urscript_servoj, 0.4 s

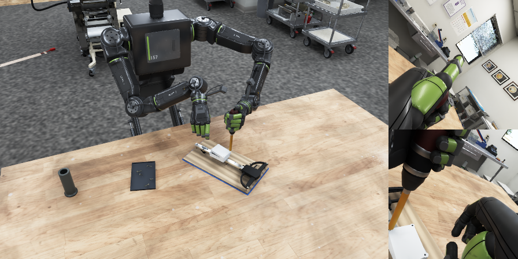R joints 44 -4 -53 92 -17 -100 71, 550 31 117, 31 2 -95, 88 -39 28, 1, tips 18 35 107, 19 59 108, 6 43 74, -10 40 66, -21 39 59. L joints 81 42 -106 84 69 33 105, 596 54 249, -1 -99 12, -100 -1 -10, 0, tips 68 -94 80, 21 -41 79, 5 -34 71, -11 -33 69, -29 -45 76. Torso joints 364. Base. Camera 1403 -379 907, -73 30 -62, 38 93 1
servoj([0.7652, -0.0706, -0.9179, 1.6084, -0.3033, -1.7411, 1.2438]) # right
rq_move(252) # right
set_thumb([0.018, 0.035, 0.107]) # right
set_index([0.019, 0.059, 0.108]) # right
set_middle([0.006, 0.043, 0.074]) # right
set_ring([-0.010, 0.040, 0.066]) # right
set_little([-0.021, 0.039, 0.059]) # right
servoj([1.4183, 0.7309, -1.8586, 1.4645, 1.1993, 0.5712, 1.8362]) # left
rq_move(255) # left
set_thumb([0.068, -0.094, 0.080]) # left
set_index([0.021, -0.041, 0.079]) # left
set_middle([0.005, -0.034, 0.071]) # left
set_ring([-0.011, -0.033, 0.069]) # left
set_little([-0.029, -0.045, 0.076]) # left
set_torso([0.364])
set_base([0.000, 0.000, 0.0000])

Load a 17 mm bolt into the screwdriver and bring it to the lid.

servoj([0.7655, -0.0707, -0.9175, 1.6075, -0.3028, -1.7406, 1.2437]) # right
rq_move(253) # right
set_index([0.019, 0.058, 0.107]) # right
set_ring([-0.010, 0.041, 0.065]) # right
servoj([1.4056, 0.7264, -1.8585, 1.4568, 1.2027, 0.5838, 1.8411]) # left
set_thumb([0.065, -0.095, 0.080]) # left
set_index([0.021, -0.041, 0.076]) # left
set_middle([0.005, -0.036, 0.067]) # left
set_ring([-0.011, -0.033, 0.066]) # left
set_little([-0.029, -0.044, 0.074]) # left
set_base([0.000, 0.000, -0.0001])
